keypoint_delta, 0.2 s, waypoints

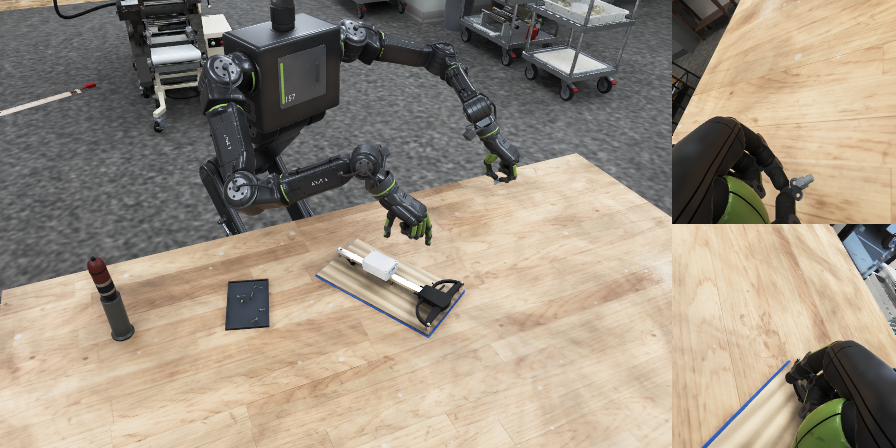R 177 806 975, 2 100 -2, 95 -2 -31, 57, tips 15 -2 125, 15 96 126, 6 43 74, -10 41 66, -22 39 59. L 482 862 1299, 0 100 0, -85 0 52, 0, tips 18 -37 106, 19 -55 108, 7 -44 65, -10 -42 58, -21 -41 52. Base. Camera 907, 0 62 79, 100 -1 0

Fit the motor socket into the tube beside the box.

R501500500503500498495501502t500500500i500499500m499500500r500500500l500500499 L500453499t501496498i501504498m500501501r500502501l500500500 B500500500
